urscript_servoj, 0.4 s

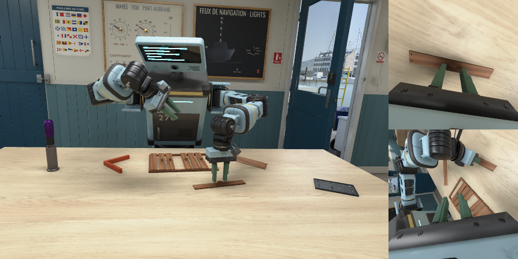R joints 129 19 -75 60 132 -90 -2, 575 -19 1033, -33 68 -66, 64 -36 -68, 24. L joints 124 24 -100 73 93 -81 -120, 620 156 791, 1 0 -100, 20 -98 0, 34. Torso joints 311. Base. Camera 1498 -50 1194, -97 11 -23, 10 99 4
servoj([2.2448, 0.3284, -1.3106, 1.0480, 2.3109, -1.5676, -0.0362]) # right
rq_move(200) # right
servoj([2.1636, 0.4261, -1.7373, 1.2740, 1.6265, -1.4182, -2.0973]) # left
rq_move(177) # left
set_torso([0.311])
set_base([0.000, 0.000, 0.0000])

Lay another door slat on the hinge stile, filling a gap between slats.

servoj([2.1453, 0.4254, -1.7399, 1.2682, 1.6137, -1.4030, -2.1002]) # left
